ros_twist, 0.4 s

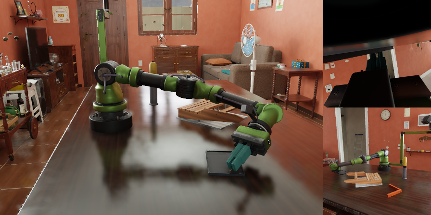R 349 -442 23, -72 -52 -46, 59 -81 0, 5. Camera 73 -1130 382, 11 96 -27, 99 -12 -2

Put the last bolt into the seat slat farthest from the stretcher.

twist: {linear: {x: 0.003, y: 0.025, z: 0.083}, angular: {x: 0.16, y: 0.07, z: 0.08}}
gripper: {position: 0.000}
